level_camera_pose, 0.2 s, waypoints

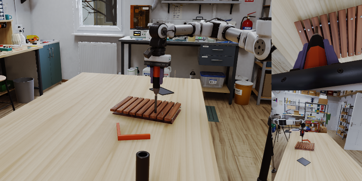R 100 297 1128, 0 100 0, -92 0 38, 31. Base. Camera 494, 0 29 96, 100 -1 0
R525574532500600500408500538031 B500500500

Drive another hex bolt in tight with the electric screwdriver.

R525575532500600499408500538000
